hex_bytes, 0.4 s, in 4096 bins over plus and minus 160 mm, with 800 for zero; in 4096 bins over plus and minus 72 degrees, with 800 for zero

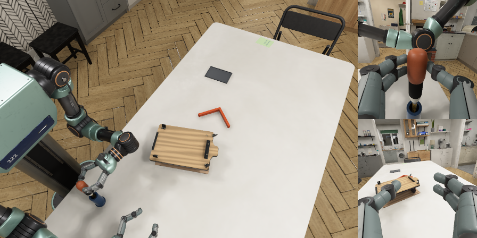R -149 816 151, 66 1 75, 75 2 -67, 56, tips 0 -37 146, 12 36 147, -12 36 147. L -410 869 291, -66 4 -75, -75 -1 66, 27, tips 0 22 145, 12 -22 146, -12 -22 146. Base. Camera 1088, -4 83 56, 100 5 0

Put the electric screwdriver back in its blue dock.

8008008008008008008D78008008008008008008008008006E87F580D800800800E6B800800800800800800800800800800800800
